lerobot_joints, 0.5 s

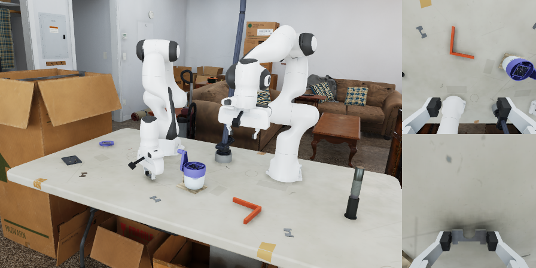R joints 18 19 1 155 -3 6 50, 428 -223 26, 0 0 -100, -46 -89 0, 49. L joints -8 -22 23 142 10 59 8, 471 241 319, 0 0 -100, 0 -100 0, 80. Camera 1617 576 662, -87 -39 -28, -42 91 4
{"right_j1.pos": 18.5, "right_j2.pos": 19.2, "right_j3.pos": 1.3, "right_j4.pos": 154.8, "right_j5.pos": -2.8, "right_j6.pos": 5.8, "right_j7.pos": 50.0, "right_grip.pos": 62, "left_j1.pos": -7.9, "left_j2.pos": -21.6, "left_j3.pos": 22.8, "left_j4.pos": 141.7, "left_j5.pos": 9.6, "left_j6.pos": 58.7, "left_j7.pos": 8.4, "left_grip.pos": 100}

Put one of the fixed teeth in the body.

{"right_j1.pos": 1.1, "right_j2.pos": 0.5, "right_j3.pos": 20.4, "right_j4.pos": 156.0, "right_j5.pos": 27.5, "right_j6.pos": 24.2, "right_j7.pos": 36.5, "right_grip.pos": 50, "left_j1.pos": -4.2, "left_j2.pos": -21.7, "left_j3.pos": 20.8, "left_j4.pos": 142.3, "left_j5.pos": 14.0, "left_j6.pos": 56.5, "left_j7.pos": -0.9, "left_grip.pos": 79}
